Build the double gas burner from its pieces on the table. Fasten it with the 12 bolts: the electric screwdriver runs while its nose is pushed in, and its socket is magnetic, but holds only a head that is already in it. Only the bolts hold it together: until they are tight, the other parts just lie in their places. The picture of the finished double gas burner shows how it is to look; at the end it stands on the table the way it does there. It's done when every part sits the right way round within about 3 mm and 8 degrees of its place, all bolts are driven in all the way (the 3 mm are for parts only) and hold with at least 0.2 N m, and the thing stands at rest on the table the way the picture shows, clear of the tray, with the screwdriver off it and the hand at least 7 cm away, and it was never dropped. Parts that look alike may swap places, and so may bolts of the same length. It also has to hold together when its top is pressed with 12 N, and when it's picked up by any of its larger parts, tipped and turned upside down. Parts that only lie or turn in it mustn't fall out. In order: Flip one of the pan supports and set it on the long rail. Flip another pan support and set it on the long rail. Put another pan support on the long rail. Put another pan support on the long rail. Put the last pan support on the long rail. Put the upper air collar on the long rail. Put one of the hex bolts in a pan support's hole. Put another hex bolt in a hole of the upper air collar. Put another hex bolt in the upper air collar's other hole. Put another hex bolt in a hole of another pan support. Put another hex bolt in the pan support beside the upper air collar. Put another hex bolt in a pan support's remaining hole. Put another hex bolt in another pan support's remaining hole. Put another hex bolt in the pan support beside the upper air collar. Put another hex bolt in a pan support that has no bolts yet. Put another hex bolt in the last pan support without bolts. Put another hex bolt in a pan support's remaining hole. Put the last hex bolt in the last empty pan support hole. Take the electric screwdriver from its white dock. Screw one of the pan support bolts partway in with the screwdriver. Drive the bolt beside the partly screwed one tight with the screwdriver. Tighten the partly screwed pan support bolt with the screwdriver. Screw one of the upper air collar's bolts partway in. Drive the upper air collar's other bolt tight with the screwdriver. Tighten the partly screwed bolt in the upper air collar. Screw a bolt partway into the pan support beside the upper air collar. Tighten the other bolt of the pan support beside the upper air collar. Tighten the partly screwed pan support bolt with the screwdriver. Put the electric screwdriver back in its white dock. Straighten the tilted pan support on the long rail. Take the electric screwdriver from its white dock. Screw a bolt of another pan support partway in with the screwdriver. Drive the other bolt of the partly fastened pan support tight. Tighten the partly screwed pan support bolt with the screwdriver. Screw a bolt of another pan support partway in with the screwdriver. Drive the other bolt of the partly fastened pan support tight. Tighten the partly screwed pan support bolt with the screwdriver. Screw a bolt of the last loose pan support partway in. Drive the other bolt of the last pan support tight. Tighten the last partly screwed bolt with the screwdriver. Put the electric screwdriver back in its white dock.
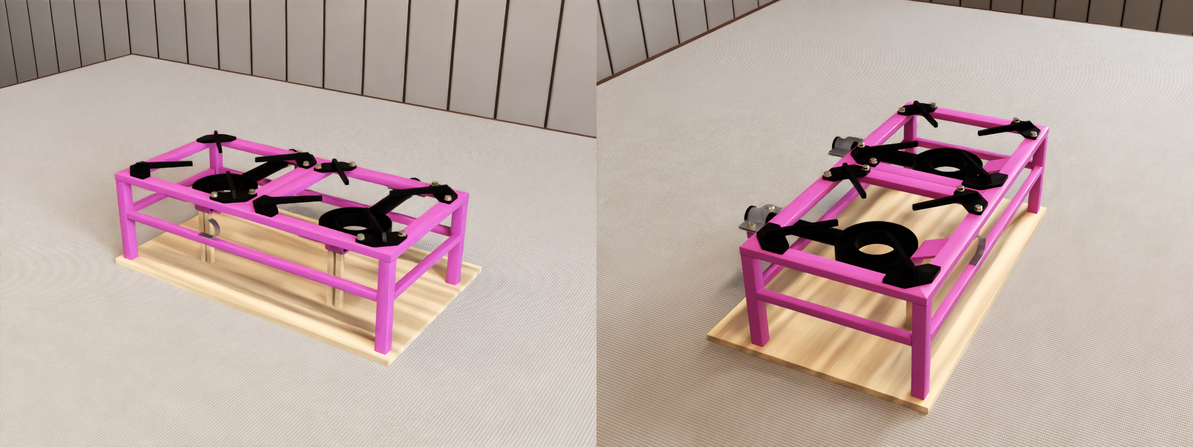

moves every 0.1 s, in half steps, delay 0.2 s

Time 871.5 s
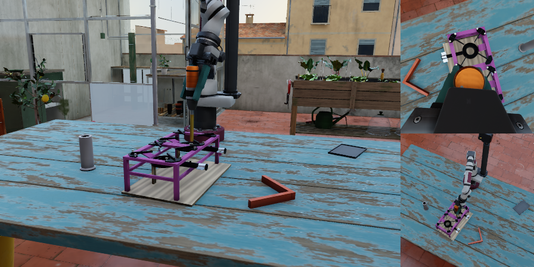C514 R495528479470590467424499565035

hold
hold
hold
hold
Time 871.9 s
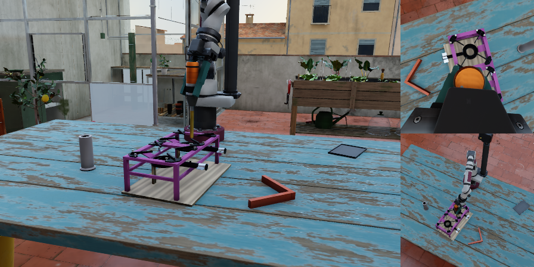C514 R495525479470590467424499565035

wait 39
R502498501
R518502505
R535506513
R538508516
R531510512
R519508507
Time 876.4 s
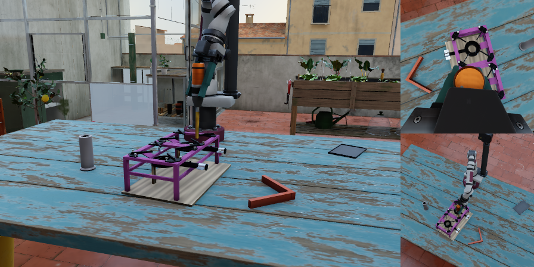C514 R500526481470589467424499565035

R507506504
hold
hold
hold
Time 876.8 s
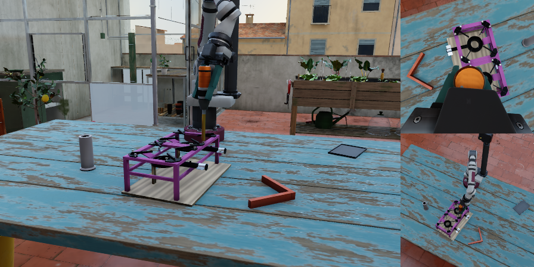C514 R503528482470590467424499565035

hold
hold
hold
R501500502
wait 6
R500502500
R501506502
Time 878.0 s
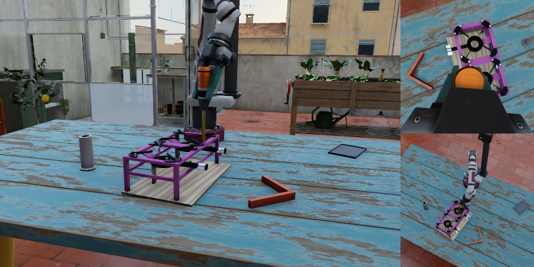C514 R503528483470590467424499565035

R501508502
R501508502
R500512500
R500510500
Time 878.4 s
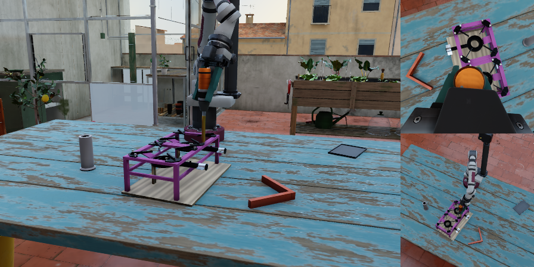C514 R503529483470589467424499565035

R500508500500500500500
R500508500
hold
R500506500
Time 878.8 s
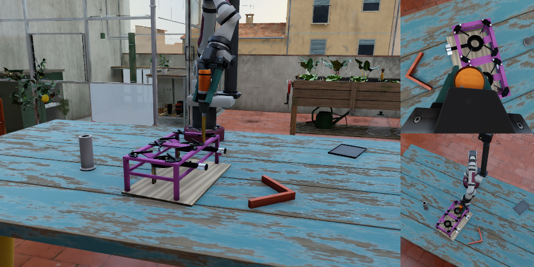C514 R503530483470589467424499565035

hold
hold
hold
hold
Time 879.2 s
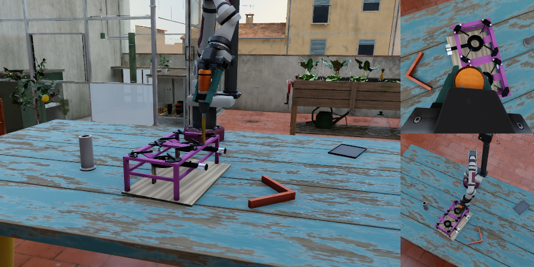C514 R503530483470589467424499565035

hold
R500506500
hold
hold
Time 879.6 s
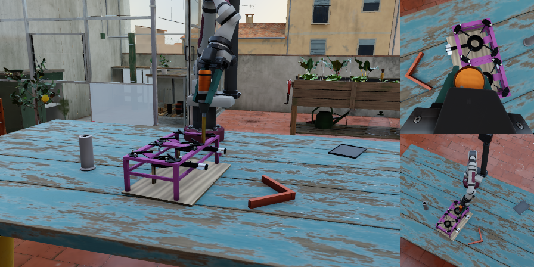C514 R503530483470589467424499565035

R502506499
hold
R500506500
hold
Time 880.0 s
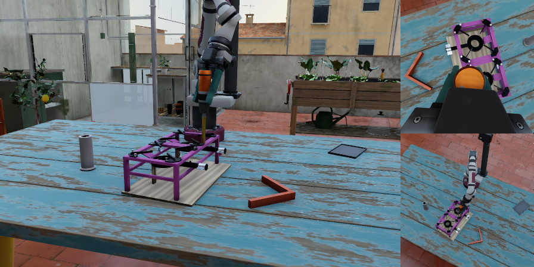C514 R503530483469589467424498565035

R500506500499500498500
R502506499
hold
hold
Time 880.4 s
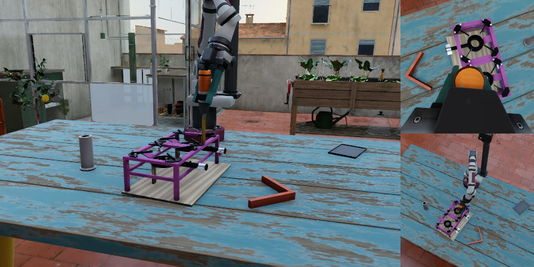C514 R503531483470589467424499565035

R500506500
hold
hold
hold
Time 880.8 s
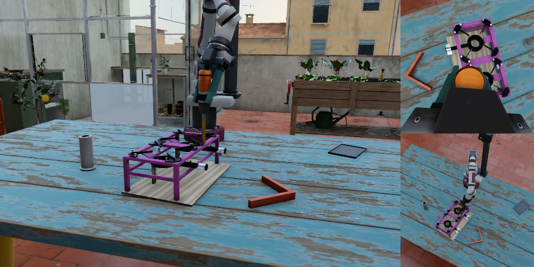C514 R503531483470589467424499565035

R500500500
R500494500
R500490500
R501484498
R501474498
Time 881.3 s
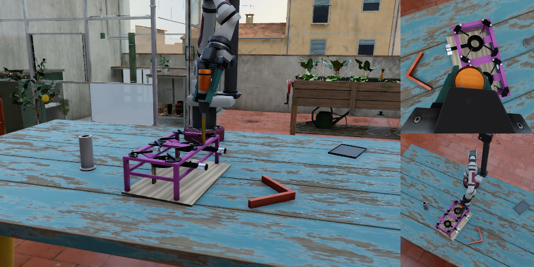C514 R503530483470589467424499565035

R500474500
R500482500
hold
hold
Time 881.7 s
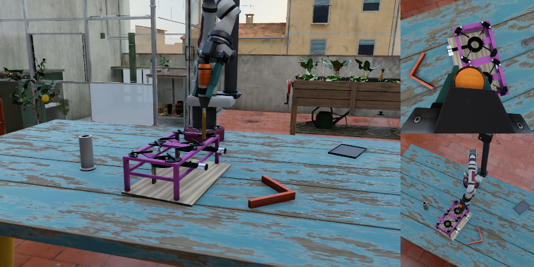C514 R503526482471589466424499565035

hold
R500498500
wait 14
R492498494500496500500
R477498484500492500500
R464498475500488500500
